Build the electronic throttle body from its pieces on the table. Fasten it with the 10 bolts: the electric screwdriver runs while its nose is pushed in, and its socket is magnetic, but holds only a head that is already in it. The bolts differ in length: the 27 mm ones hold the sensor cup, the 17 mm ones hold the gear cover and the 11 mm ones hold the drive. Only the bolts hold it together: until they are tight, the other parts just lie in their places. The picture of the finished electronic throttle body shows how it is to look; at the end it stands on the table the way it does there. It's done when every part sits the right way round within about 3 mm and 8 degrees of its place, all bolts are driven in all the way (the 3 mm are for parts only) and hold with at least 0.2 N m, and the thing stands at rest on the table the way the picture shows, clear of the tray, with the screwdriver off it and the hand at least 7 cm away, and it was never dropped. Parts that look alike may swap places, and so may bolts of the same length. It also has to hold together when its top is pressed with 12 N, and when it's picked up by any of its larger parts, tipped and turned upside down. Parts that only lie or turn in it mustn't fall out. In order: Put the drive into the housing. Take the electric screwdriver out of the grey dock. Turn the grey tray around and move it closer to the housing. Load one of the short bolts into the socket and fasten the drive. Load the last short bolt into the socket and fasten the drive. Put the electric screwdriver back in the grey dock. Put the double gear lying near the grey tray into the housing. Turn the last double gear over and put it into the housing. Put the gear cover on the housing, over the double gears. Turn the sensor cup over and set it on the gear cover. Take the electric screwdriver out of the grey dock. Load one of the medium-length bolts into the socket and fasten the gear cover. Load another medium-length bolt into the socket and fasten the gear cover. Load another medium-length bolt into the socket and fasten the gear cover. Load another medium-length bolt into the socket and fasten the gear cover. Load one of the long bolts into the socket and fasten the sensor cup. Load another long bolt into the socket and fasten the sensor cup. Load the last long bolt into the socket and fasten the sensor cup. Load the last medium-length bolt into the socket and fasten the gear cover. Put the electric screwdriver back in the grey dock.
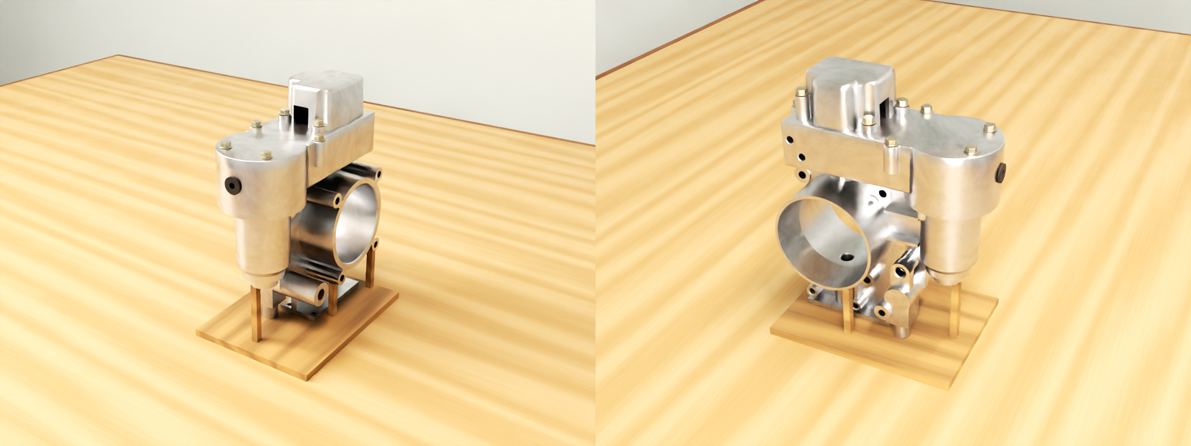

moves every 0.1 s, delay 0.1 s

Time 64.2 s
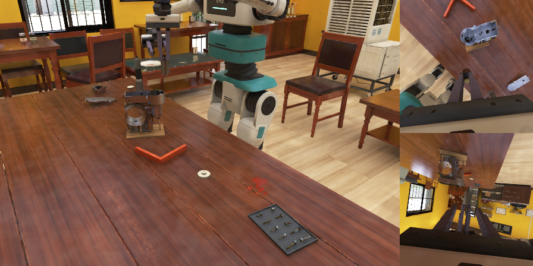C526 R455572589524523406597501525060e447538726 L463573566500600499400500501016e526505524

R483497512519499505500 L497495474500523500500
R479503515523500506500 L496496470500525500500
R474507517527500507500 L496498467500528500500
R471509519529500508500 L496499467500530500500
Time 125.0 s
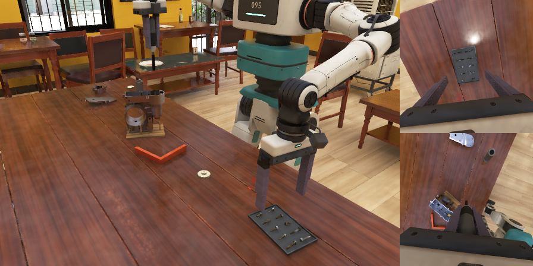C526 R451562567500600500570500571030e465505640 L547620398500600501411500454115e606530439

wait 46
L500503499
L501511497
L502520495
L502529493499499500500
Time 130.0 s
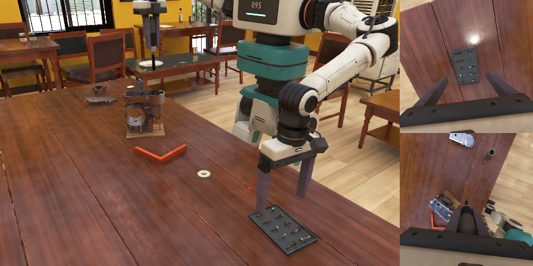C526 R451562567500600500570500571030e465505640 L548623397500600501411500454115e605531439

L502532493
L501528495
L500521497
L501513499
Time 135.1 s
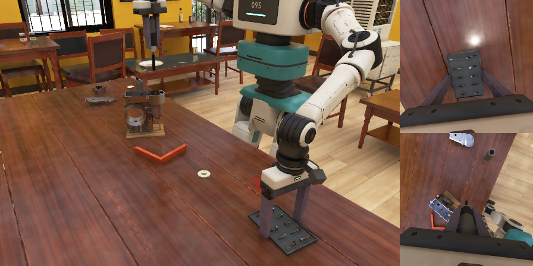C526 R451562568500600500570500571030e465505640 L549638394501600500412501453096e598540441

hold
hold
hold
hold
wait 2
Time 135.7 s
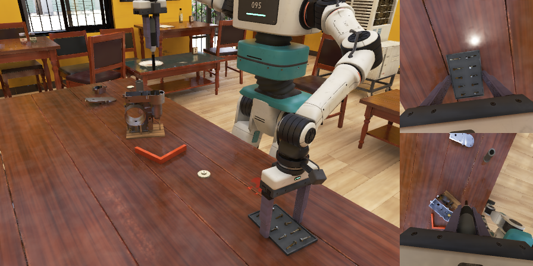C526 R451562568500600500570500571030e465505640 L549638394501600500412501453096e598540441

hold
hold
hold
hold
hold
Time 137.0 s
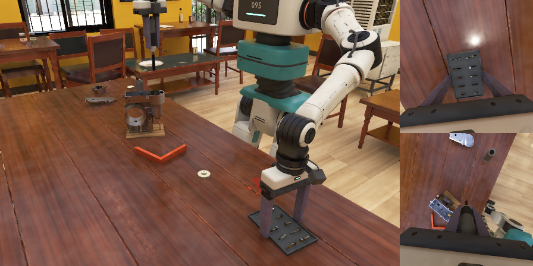C526 R451562567500600500570500571030e465505640 L549638394501600500412501453096e598540441

hold
hold
hold
hold
hold
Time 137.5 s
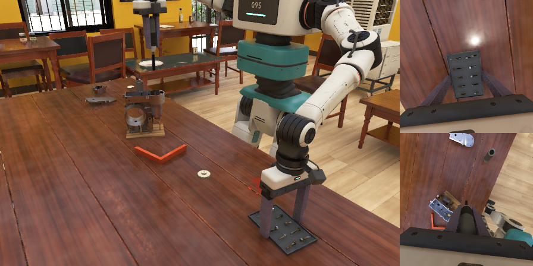C526 R451562567500600500570500571030e465505640 L549638394501600500412501453096e598540441

hold
hold
hold
hold
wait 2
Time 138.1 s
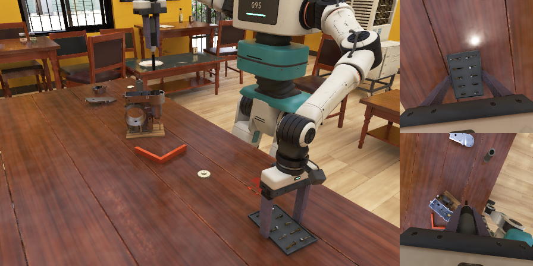C526 R451562567500600500570500571030e465505640 L549638394501600500412501453096e598540441

hold
hold
hold
hold
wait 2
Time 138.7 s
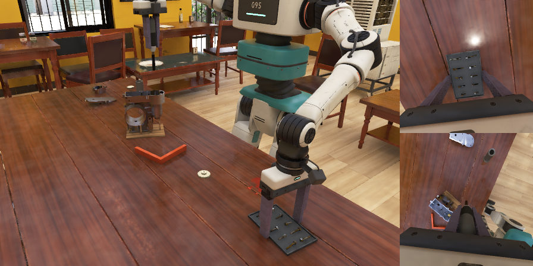C526 R451562567500600500570500571030e465505640 L549638394501600500412501453096e598540441

hold
hold
hold
hold
hold
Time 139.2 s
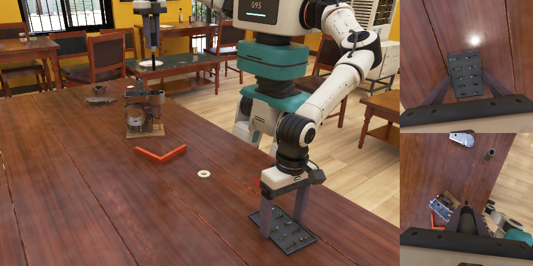C526 R451562567500600500570500571030e465505640 L549638394501600500412501453096e598540441

hold
hold
hold
hold
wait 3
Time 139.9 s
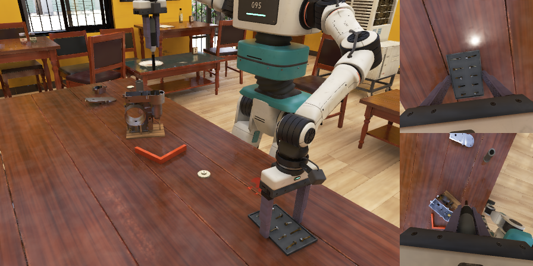C526 R451562567500600500570500571030e465505640 L549638394501600500412501453096e598540441

hold
hold
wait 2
L499498500
L499494500
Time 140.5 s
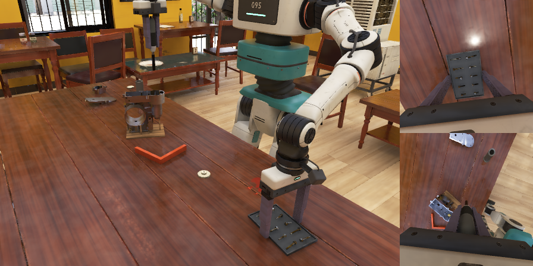C526 R451562567500600500570500571030e465505640 L549638394501600500412501453096e598540441

L499489502500502501500
L500481506500506501500
L498476513500513501500
L494478521500521500500
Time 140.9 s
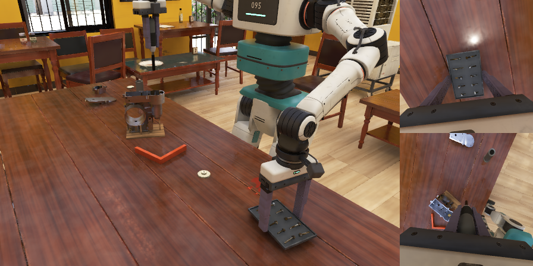C526 R451562567500600500570500571030e465505640 L548634396500600500409500460096e601537440

L491484527500526500500
L488491531500529500500
L487494532500531500500
L487495531501531500500
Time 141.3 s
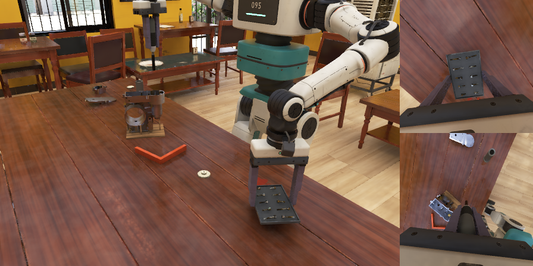C526 R451562567500600500570500571030e465505640 L544629409500600499400500501096e606533440

L488496531501531500500e499496499
L487495532501531500500
L487494533500531500500
L487496534500531501500
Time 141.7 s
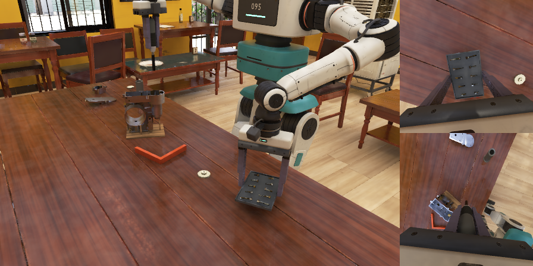C526 R451562567500600500570500571030e465505640 L539628423501600500412501548096e606532439

L488498534501531501500
L488496534501531500500
L488494534500531500500e489497500
L488495534500531500500
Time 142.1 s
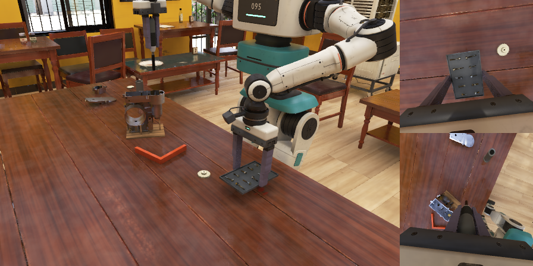C526 R451562567500600500570500571030e465505640 L534628438500600500445500584096e604532439

L489497533501531500500
L489498533501531500500
L488496531500531500500
L488496531500531500500e482498502
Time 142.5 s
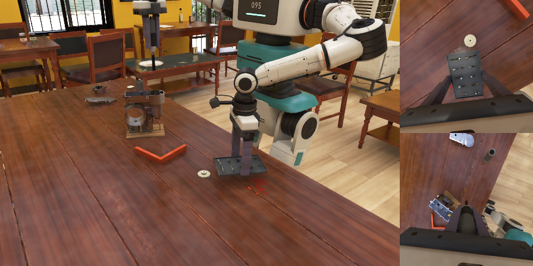C526 R451562567500600500570500571030e465505640 L529628452500600500491500600096e598532440

L489497532500531500500
L490499533500531501500
L490501534501531500500
L488502534501530500500e474502505
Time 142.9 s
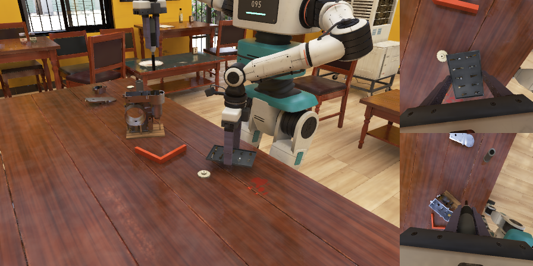C526 R451562567500600500570500571030e465504641 L524628467499600500539500592096e590532441

Re500502500 L487503533500529500500
L487504528500527500500
L489504522501522501500
L495504515500515500500
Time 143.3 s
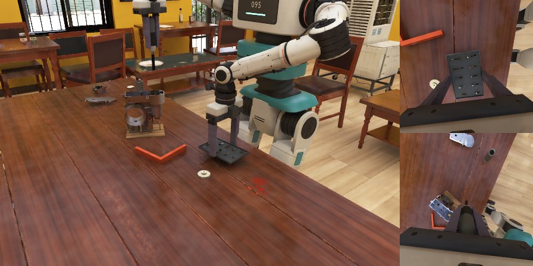C526 R451562567500600500570500571030e465504640 L519631480500600501575499566096e579533444

L497500509500508500500
hold
hold
L501496500500500501500
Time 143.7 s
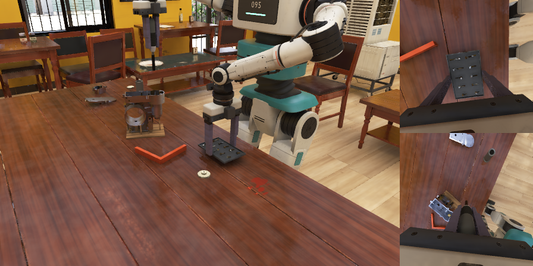C526 R451562567500600500570500571030e465505640 L518633483500600501582499558096e575534446

hold
L500497500
hold
hold
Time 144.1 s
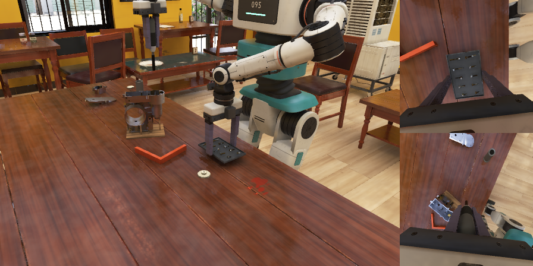C526 R451562567500600500570500571030e465505640 L518632483499600501582500558096e576534446

hold
L501501500
L501505500
L501508500
L500508500
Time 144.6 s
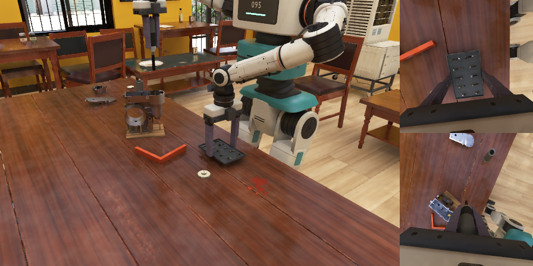C526 R451562567500600500570500571030e465505640 L518634483500600501582500558096e576535446

L501506500
L501503500
L501500500
L500499499
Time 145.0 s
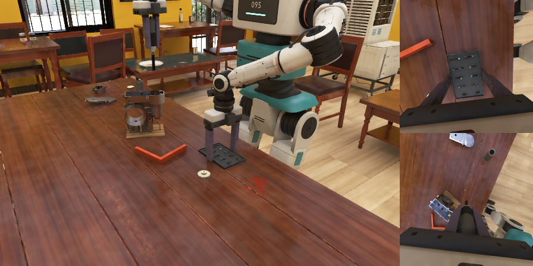C526 R451562567500600500570500571030e465505640 L518638483499600501582500558096e575537447

L500499499500500499500
hold
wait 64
L500502499500500500516
hold
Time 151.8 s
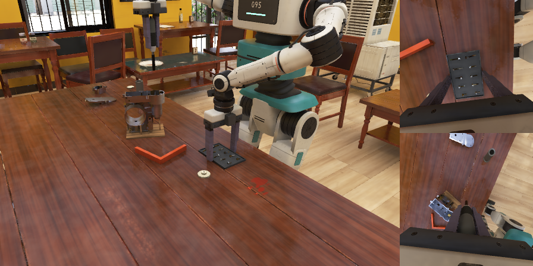C526 R451562567500600500570500571030e465505640 L518638483499600501582500558096e575537447

L500502499500500499500
hold
hold
R501499499500497500500 L501497501
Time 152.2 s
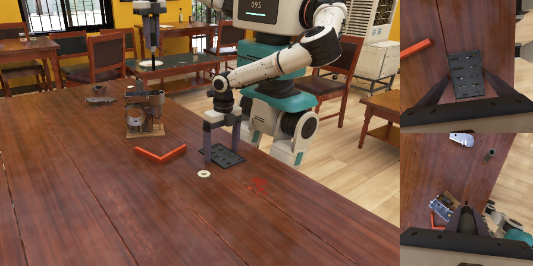C526 R451562567500600500570500571030e465505640 L518639483500600501582500558112e575538447

R501499496500493500500 L501493500500500500491
R500499492500486500500 L501487499500495500500
R499499489500479500500 L503483498500490500472
R501499485500473500500 L503483496500482499500
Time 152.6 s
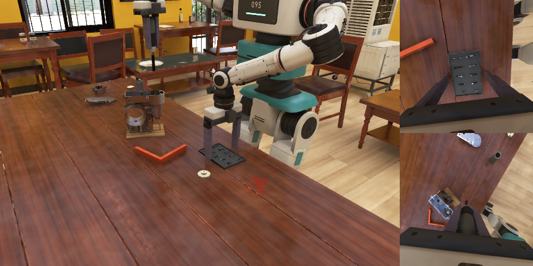C526 R451562565500600500558500582030e465505639 L518635483500600501579500562112e576536446

R502499483499470500500 L504486494501475499461
R502499482499468500500 L504490492501471499500
R502499482500468500500 L505494491500469499479
R502499482500468501500 L505496491500468499500
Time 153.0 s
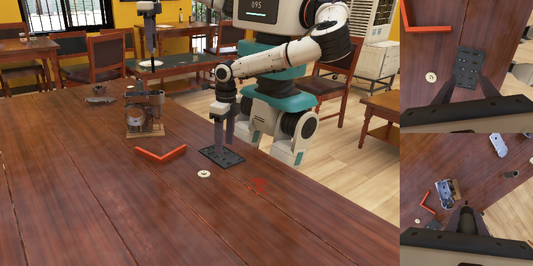C526 R452562557500600500514500599030e463505632 L520629480501600501549499587055e579534444

R501498483499468500500e499497485 L505497491500468499481
R501498484499468500500 L504497491500468499500
R501499483500468500500 L505499491500468499488
R502500483500468500500 L505500491499468499500e506498498
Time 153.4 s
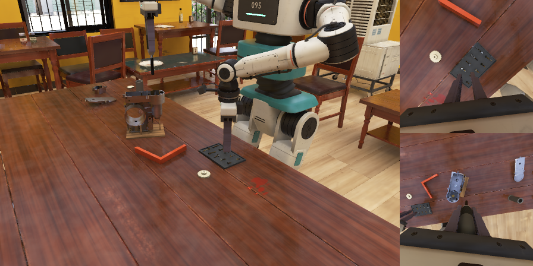C526 R452562550500600500465500594030e462504625 L522628476502600502501498600016e583535443

R502500483499468500500 L505500490499468499500
R502500483499468500500 L504500492500470499500
R502500483500468500500 L505501493500473499500
R501500483500468501500 L504501494500479499500
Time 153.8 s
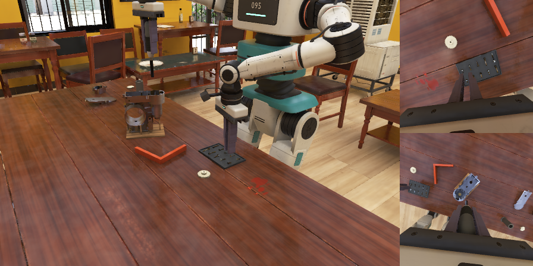C526 R453562542501600500425500566030e461506617 L524628472503600502455499590014e587535442

R501500484500468500500 L503500497500487499503
R501499483499468500500 L502500499499494500500
R501499483499468500500 L501500500499498500500
R502500484500470500500e502498484
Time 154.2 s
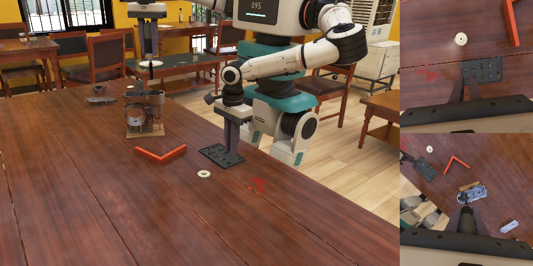C526 R453562535500600500403500522030e461507609 L525628471503600502440500580014e588535442

R502500486500473500500 L500500500500500500496
R501499490500479500500
R500499494500487500500
R500498497499494500500 L500500500500500500506
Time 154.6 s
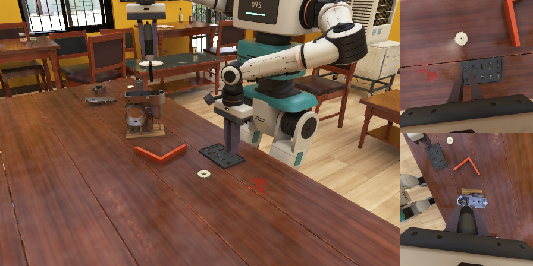C526 R454562529501600501401501486030e462507603 L525628471503600502440500580013e588535442

R500498499499498500500
hold
hold
hold
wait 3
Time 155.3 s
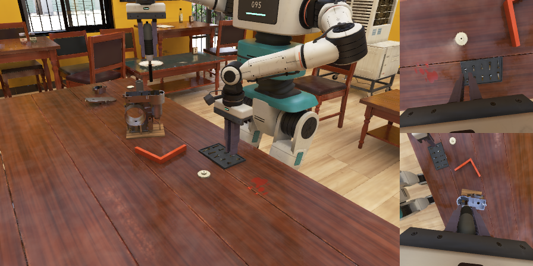C526 R454562529501600500402501482030e462507603 L525628471503600502440500580013e588535442

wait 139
L500503500
L500508500
L501513501
L501514502
L501513501
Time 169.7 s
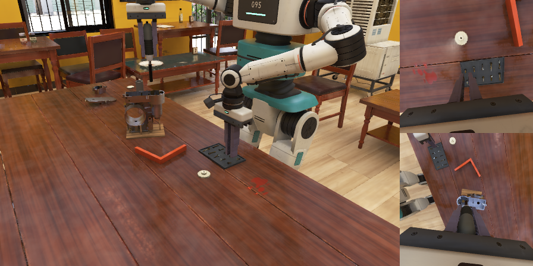C526 R454562529501600500402501482030e462507603 L525631471503600502440500580013e588537442

L500512501
L499509501
L500506501
L500503501
